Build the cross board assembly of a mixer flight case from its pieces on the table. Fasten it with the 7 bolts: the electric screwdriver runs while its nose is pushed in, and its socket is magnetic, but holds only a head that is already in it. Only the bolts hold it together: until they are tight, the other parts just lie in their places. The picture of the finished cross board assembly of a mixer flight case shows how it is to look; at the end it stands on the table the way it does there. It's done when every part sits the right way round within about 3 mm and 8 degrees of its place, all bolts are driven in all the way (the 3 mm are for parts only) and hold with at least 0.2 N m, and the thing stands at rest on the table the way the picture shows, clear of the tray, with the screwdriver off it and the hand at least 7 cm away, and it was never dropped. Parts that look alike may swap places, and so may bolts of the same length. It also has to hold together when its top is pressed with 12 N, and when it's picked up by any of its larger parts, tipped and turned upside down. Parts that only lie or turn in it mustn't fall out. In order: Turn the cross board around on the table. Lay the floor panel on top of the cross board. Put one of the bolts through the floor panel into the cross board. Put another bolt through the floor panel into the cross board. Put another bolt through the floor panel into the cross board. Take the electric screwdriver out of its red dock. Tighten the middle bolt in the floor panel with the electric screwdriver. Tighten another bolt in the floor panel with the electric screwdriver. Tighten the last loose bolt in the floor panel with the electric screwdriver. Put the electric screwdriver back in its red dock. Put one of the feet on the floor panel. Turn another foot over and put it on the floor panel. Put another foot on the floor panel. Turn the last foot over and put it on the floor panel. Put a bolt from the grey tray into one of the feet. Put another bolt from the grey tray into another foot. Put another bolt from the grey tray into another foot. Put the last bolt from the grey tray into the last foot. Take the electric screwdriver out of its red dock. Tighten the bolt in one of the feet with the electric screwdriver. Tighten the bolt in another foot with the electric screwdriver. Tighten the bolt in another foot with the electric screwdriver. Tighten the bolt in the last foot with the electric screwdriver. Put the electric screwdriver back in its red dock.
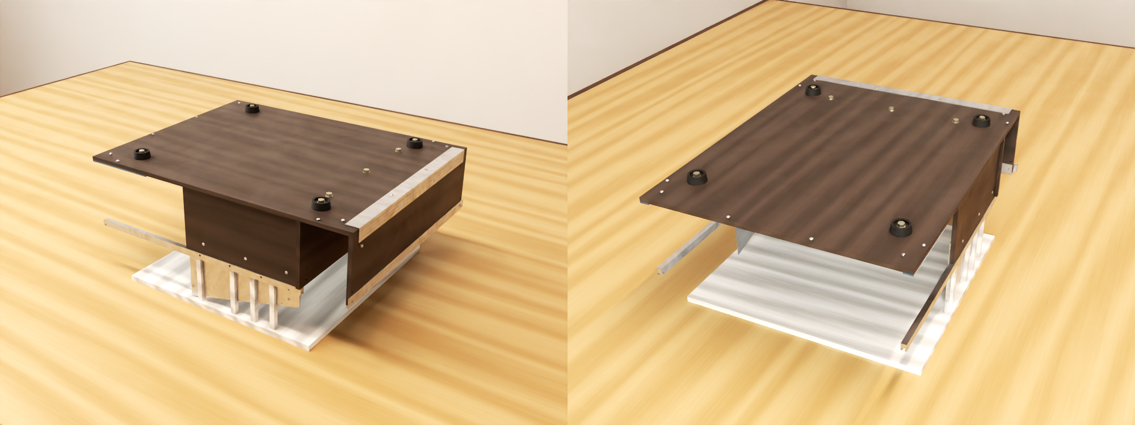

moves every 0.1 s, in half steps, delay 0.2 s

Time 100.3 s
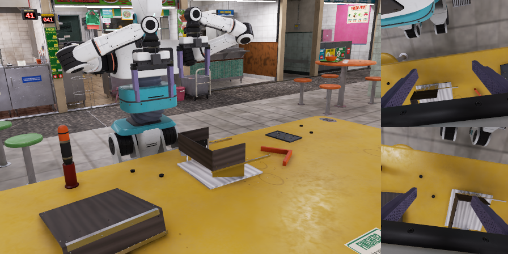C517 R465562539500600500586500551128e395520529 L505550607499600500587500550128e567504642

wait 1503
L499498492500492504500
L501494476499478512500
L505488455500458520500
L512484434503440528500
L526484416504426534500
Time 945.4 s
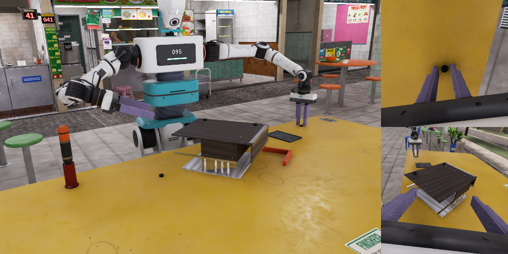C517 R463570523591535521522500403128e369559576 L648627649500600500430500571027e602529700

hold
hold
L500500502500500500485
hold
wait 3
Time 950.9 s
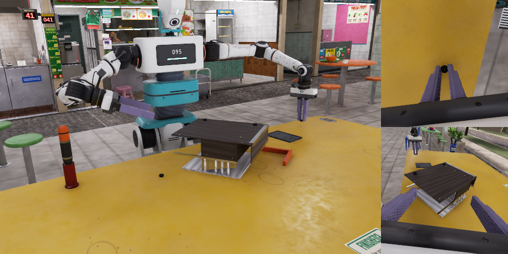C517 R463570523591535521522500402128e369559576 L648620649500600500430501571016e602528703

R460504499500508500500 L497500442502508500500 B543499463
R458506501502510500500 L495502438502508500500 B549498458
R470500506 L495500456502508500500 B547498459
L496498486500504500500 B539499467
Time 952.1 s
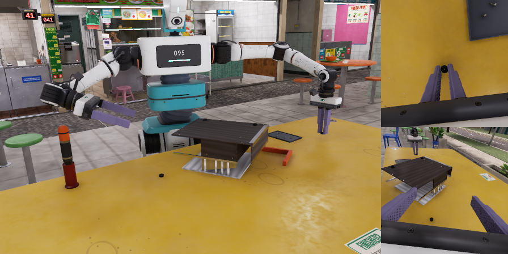C517 R449570500593535505506500400128e365559568 L653620594500600500443500582016e616528654

hold
L500500500
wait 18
R500500500500500500460
R502510502501500506460 L491496493500498500500
R507524505500500516460 L476488483
R511542509502502530500 L456480465500496500500
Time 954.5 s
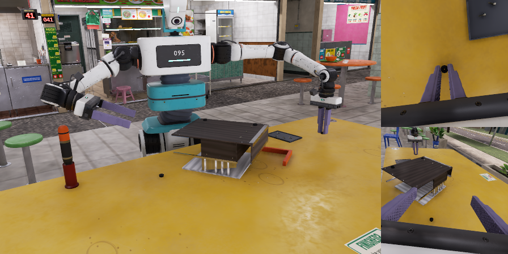C517 R450570500593535505506500400128e365559567 L654620594500600500443500582016e616528654

R515558510503504542460 L440472451500492500500
R522568512502504550460 L427468442500490500500
R522572514502504552460 L422468439500490502500
R522572516500504552460 L420466437500490502500
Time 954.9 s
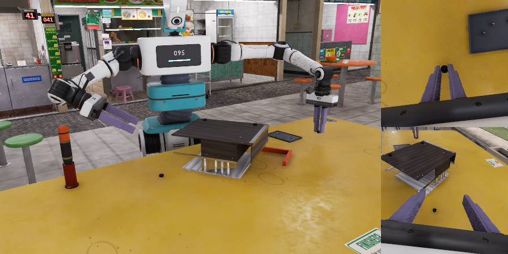C517 R452579502584553505505502400088e365557566 L645616587500600500440500580016e616528653

R524570515500504552460 L420464437500490502500
R524570513500504552477 L422464439500490500500
R522570514500506554500 L422466437500490502500
R522568514498506555500 L424464435500490502500
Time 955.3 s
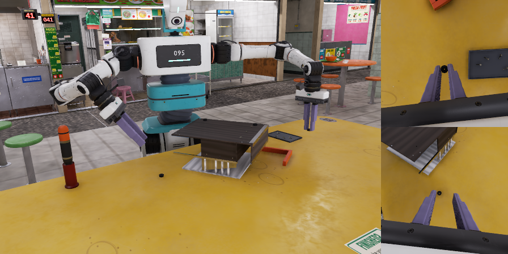C517 R457594505558582504500504400031e371556558 L627608573500600500434500575016e617528646

R520562512498506553500 L424464436500490500500e499488438
R515548508497506547500e580512458 L422464437500490500500
R509536505496504537500 L418466437500490502500e492486428
R504530504499502524500e546510480 L418468437500490502500
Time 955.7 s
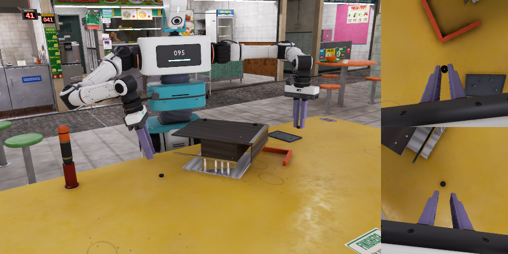C517 R462609508521598502495504400027e387558547 L611601560500600500428500570016e618527634

R504524504499502512500 L420466437498488500500e483480425
R505526505e510516499 L421470441500488500500
R504518504 L422468437498488500500e473480423
R502518504e500514502 L424474440500488500500
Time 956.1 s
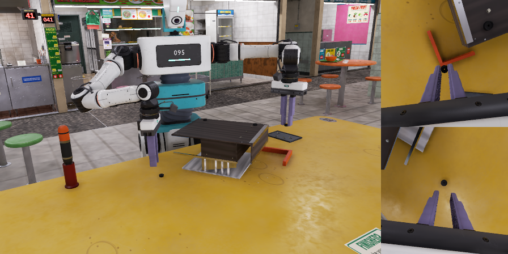C517 R464616509501600501492501400027e397560542 L593594546500600500423500563016e615525617

R502508500 L426470438498488500500e463478426
R500510502 L424476440498490500500
R502504498 L420472435498494500500
R500506500 L416482435500494500500
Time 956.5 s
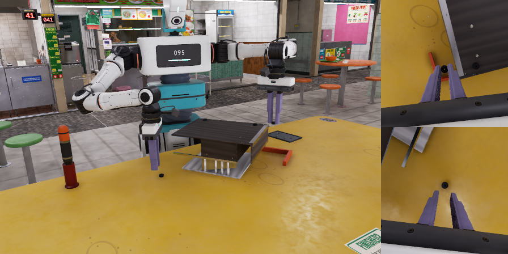C517 R465620510501600501491501400027e398561543 L576587533500600500417500556016e608521601

L420486435500492500500
L424492436498492500500
L426496438498492500500
L436502449498492500500
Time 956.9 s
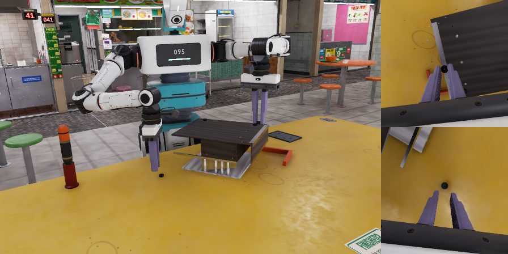C517 R465621509501600501491501400027e398561543 L559583519500600501414500551016e595519584

L449504462498494500500
L467504474498496500500
L478504481
L486506488
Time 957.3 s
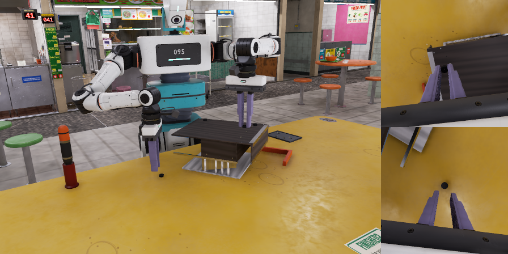C517 R465620509501600501491501400027e398561543 L545582508500600501411500546016e581519573

L493508495498500500500
L498508498
L502506500
hold
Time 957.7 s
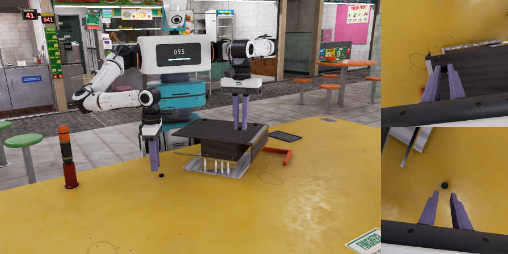C517 R465620509501600501492501400027e398561543 L541584505500600500411500546016e578519571

hold
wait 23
L500506500
L500514502
L500522502
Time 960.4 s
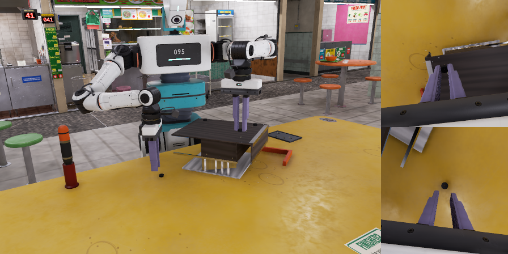C517 R465620509501600501491501400027e398561543 L541584505500600499411500545016e578520571

L500526500
L500526500
L500520502
L500514502
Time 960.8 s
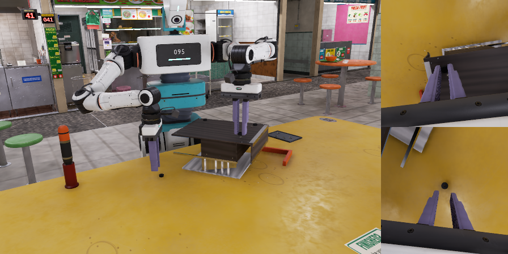C517 R465620509501600501491501400027e398561543 L541588505500600500411500546016e578522571

L500510500
L500508500
L500506500
hold
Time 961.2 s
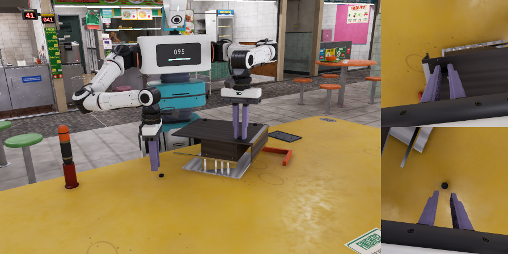C517 R465620509501600501491501400027e398561543 L541592505500600499411500545016e578523571

L502502500
L502504500
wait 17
R502500500
R510506499
R518512500
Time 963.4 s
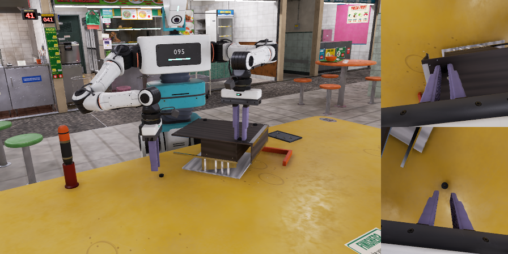C517 R465620509501600501491501400027e398561543 L541593505500600499411500546016e579524571

R522518499
R520520500
R512518501
R506516501
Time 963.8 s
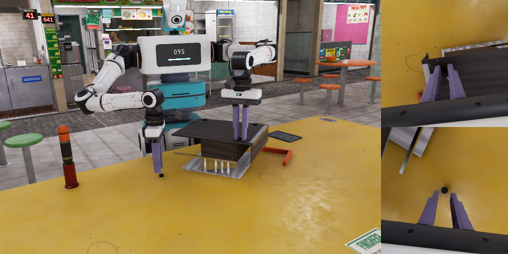C517 R468623509501600501491501400027e401562543 L541593505500600499411500546016e579524571

R502512502
R500510500
R498506498
R498504498
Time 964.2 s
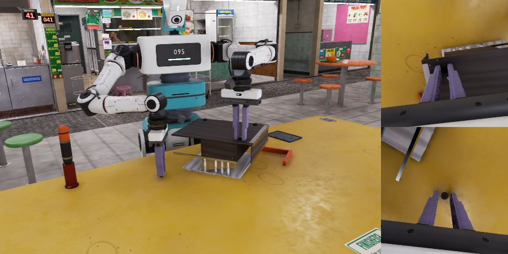C517 R470626509501600501491501400027e402563543 L541593505500600499411500546016e579524571

R500504500
R502504500
hold
hold
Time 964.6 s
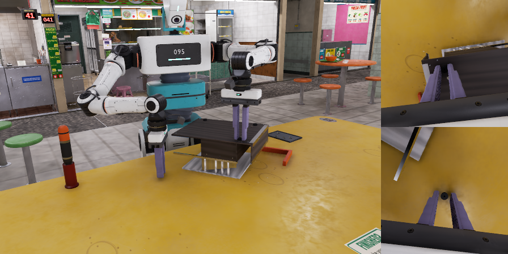C517 R469627509501600501491501400027e402564543 L541593505500600499411500546016e579524571

R500500498500500500485
hold
hold
hold
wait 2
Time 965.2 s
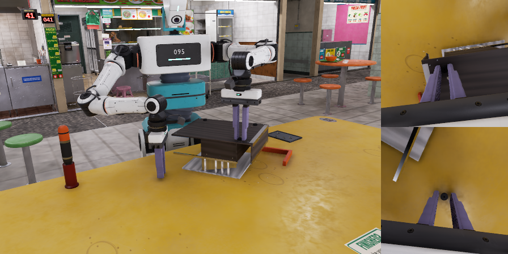C517 R470627509501600501492501400019e402564543 L541593505500600499411500546016e579524571

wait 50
L502504500500500500515
L502504500500500500511
hold
hold
hold
hold
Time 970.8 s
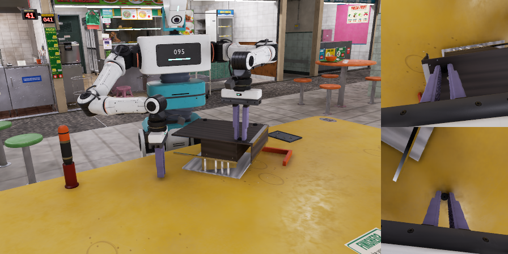C517 R470627509501600501491501400017e402564543 L541593505499600499411500546020e579524571

hold
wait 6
Le496484498
Re500502500 Le494468499
Le492460499
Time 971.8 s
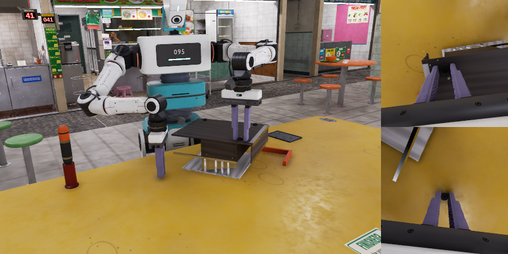C517 R470627509501600501492501400017e402564543 L542593505500600499411500546027e579524571

Re500494504 L500500500500500500500e490458497
Le490462497
Le486458498
Le486466500
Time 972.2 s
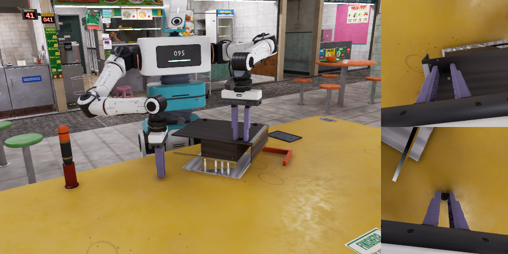C517 R470627509501600501491501400017e402565543 L542594505500600500411500546027e577516571

L500498498
hold
hold
hold
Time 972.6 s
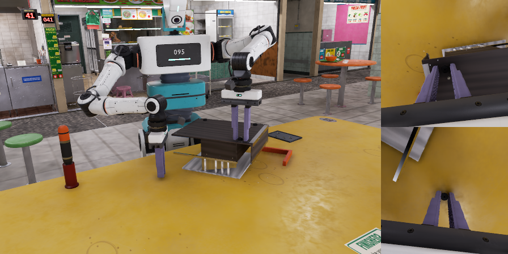C517 R470627509501600501492501400017e402564543 L542593505500600499411500546027e575509571

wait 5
R500498500 L500498500
R498486500 L500488500
R498472500 L500476502
R502454502 L493466513
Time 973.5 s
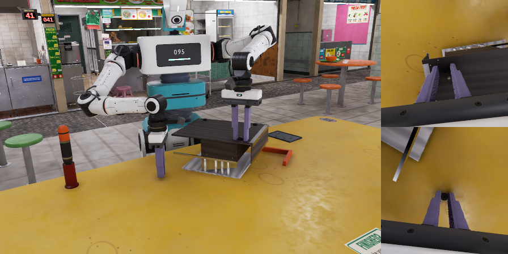C517 R470627509501600501492501400017e402564543 L542593505500600500411500545027e575510571

R504444504502498498500 L486466522498500502500
R504448504507494489500 L486476522493504511500
R503456506514488478500 L490484517486510522500
R507442507520484467500 L486486522477514531500
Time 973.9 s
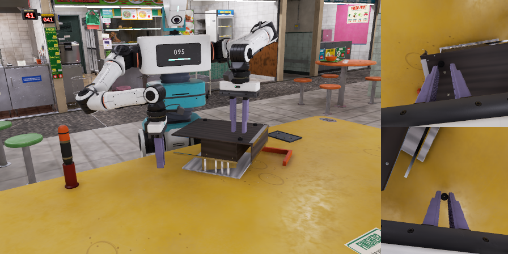C517 R470617510503600501493502400017e402561542 L540586508498600498411499546027e577506573

R513424509523480459500 L481482530472516538500
R517410508523480453500 L476480537469516542500e593522586
R517406508522480451500 L474480539467516542500
R515408510520480449500 L473478541466516540500
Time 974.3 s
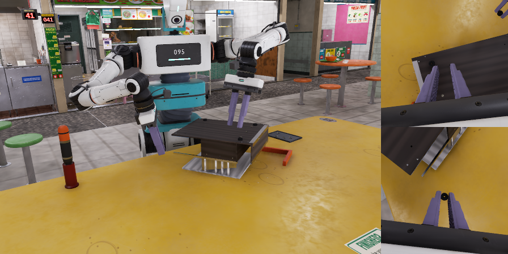C517 R472603511527594518508516402017e396558542 L537583514474595482418488556027e593506585

R516414514520482449500 L471478544466514538500
R518424518518484450500 L469478544464514538500
R520434518516484448500 L469478546462514539500
R522444518512486452500 L471478544460512537500
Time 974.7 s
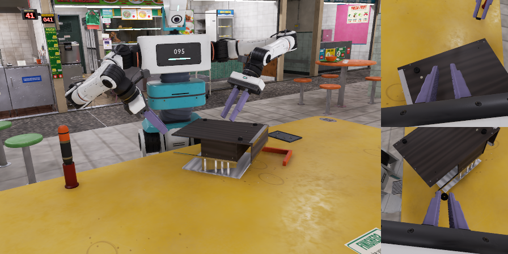C517 R475583514556574536529523407017e392556544 L531578523446576464430482569027e609515605

R522454519511490458500 L471478542462510535500
R531464525510492463500e514536514 L474482537466508532500
R538468530510494463500 L480484533467506528500
R544474535510494463500 L483484528469506526500
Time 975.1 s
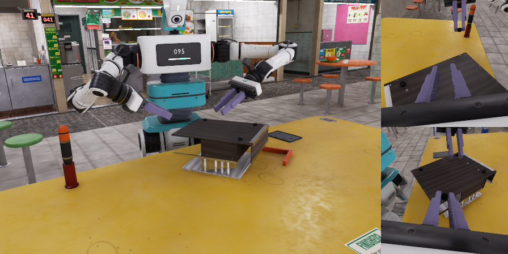C517 R479572517572551547544519412017e392561546 L525574532427550452439486578027e616527624

R547484537507494461500 L483486524469506526500e496550537
R551494538507496459500 L484490522469504526500
R546498533507498459500 L488490518471502524500
R540500528508498463500 L489492513474500519500
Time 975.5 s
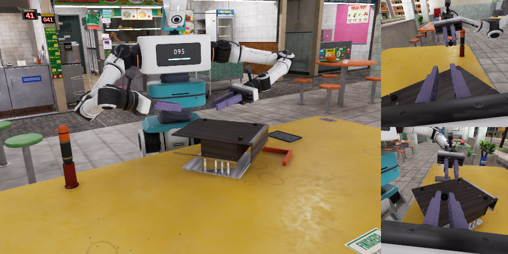C517 R490567525582522553553509416017e396570550 L521570538418519446445494583027e616538635

R535502524507500473500 L485492512483500512500
R533500522503500488500 L476490515493500507500
R529500521500500496500 L475490509
R524500517 L480496500
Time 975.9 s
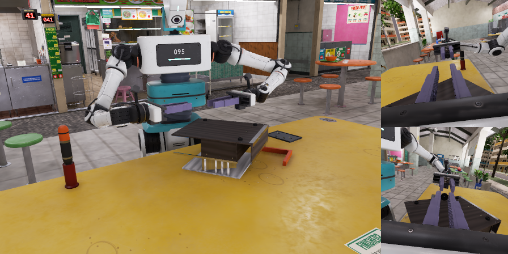C517 R498567531584500555555500416017e402581557 L518568541416501445445500584027e614549639

R520502514 L485498494
R515500510 L487498493
R511500507 L491500495
R508502503
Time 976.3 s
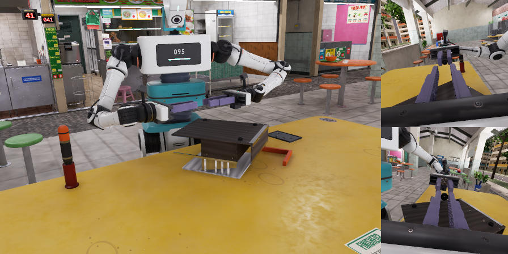C517 R503567535584499555555499416017e404583558 L514567542416500445445500584027e613551638

R504502502 L498500498
hold
R500500500
hold
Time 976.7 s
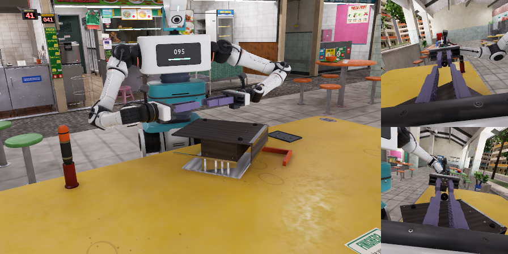C517 R505567536584499555555499416017e405583559 L513567541416500445445500584027e613552637

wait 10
L494500497
L483500492
L476500487
L474500483
L478498486
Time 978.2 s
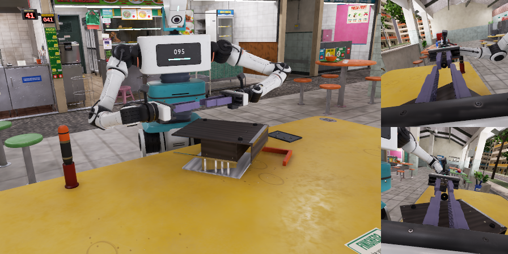C517 R505567535584500555555499416017e405583559 L510567540416500445445500584027e612553635

L485498490
L489498491
L491500493
L493500495
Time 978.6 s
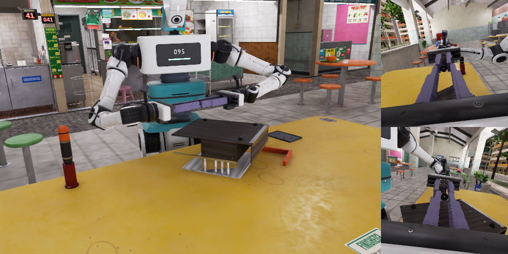C517 R505567535584500555555499416017e405583559 L506567537416500445445500584027e611556630

hold
L498500498
L498500498
hold
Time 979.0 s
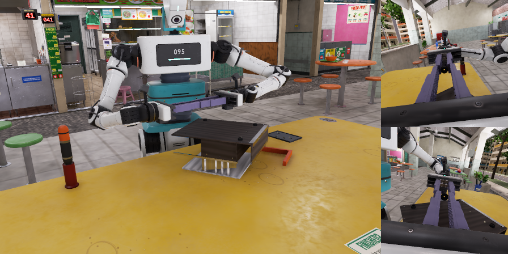C517 R505567535584500555555499416017e405583559 L505567536416500445445500584027e610556628

hold
L498500498500500500485
hold
hold
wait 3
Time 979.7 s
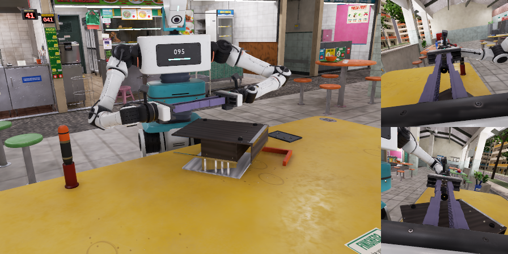C517 R504567535584500555555499416017e405583558 L505567536416500445445500584016e610556628

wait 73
R502500502500500500515
R502500502500500500510
hold
hold
R496500500 L502500498
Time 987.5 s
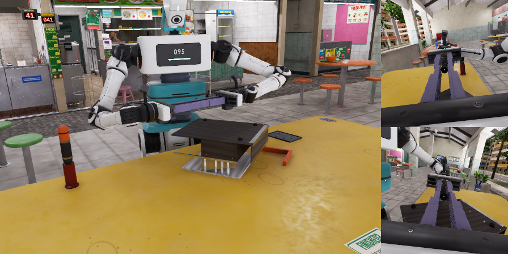C517 R504567535584500554554499416031e405583559 L504567536416500446446500584016e610556628

R485498492
R467498480
R450498470
R442500469 L506500503
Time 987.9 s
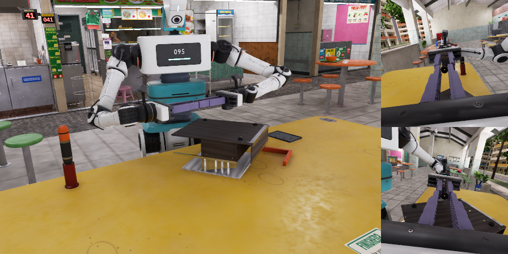C517 R502567534584500555555499416027e404583558 L505567536416500445445500584016e610556628

R443502475500502502500 L517500510
R448504482497508508540 L520500514500500498500
R448506486492514517540 L514500512502502496500
R448506486490520521540 L503500506507504491500
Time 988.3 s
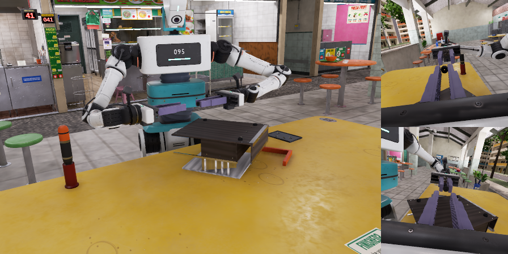C517 R490567528585501553553500415027e399580558 L507567537416500445445500584016e611555630

R446508488492520519540 L496500502512504484500
R444506490492518519540 L496500498514504480500
R446504490492518519540 L498500498516506478500
R457504493494514515540 L496500498516506478500e507416459
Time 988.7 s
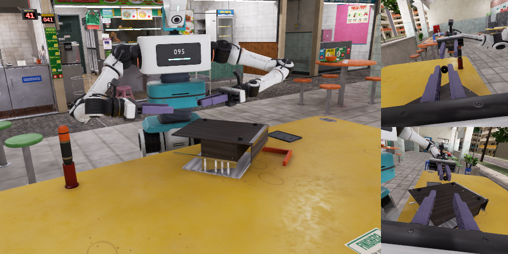C517 R478568525590517540541501409052e386576562 L507567538416510447447500585016e614548629

R465504494495512511540 L496500496514504478500
R469502494495510509526 L495500495514504480500
R469502496495510509500 L496498496516506480500e489416459
R473504497497508508500e476484517 L491500495519506474500e478404452
